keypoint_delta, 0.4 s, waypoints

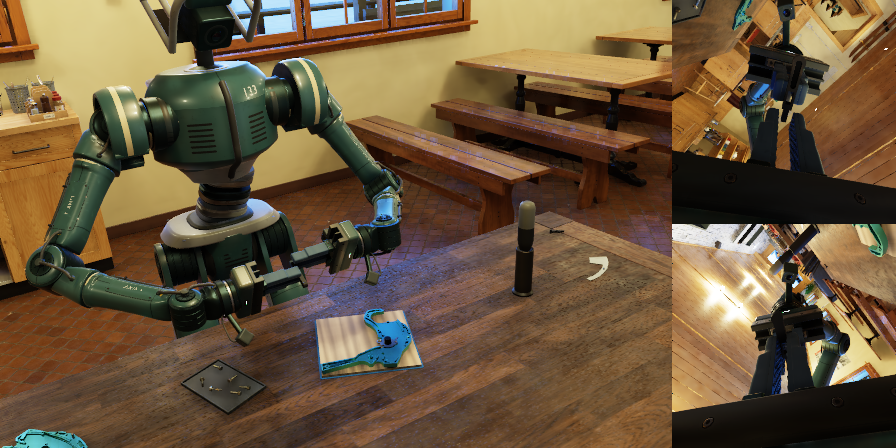R -123 543 1027, 88 -2 47, -22 87 44, 8. L -116 528 1058, -87 0 -49, 24 -86 -44, 13. Base. Camera 740, -3 39 92, 100 7 0

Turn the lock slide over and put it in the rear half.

R500500500498506503502493496 L509500506501496499499504503
